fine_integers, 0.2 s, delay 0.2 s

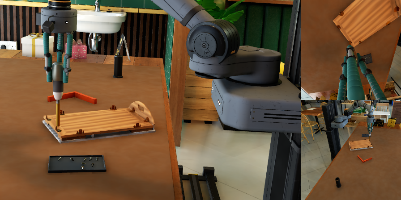R 602 -129 191, 2 -2 -100, -83 -56 -1, 37. Base. Camera 337 1227 528, -1 -96 -28, -100 -1 6
60200,-12866,19082,27722,-14656,356,3660,0,0,0

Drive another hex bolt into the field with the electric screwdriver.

60116,-13572,21183,27727,-14670,355,1972,-2,-16,-2
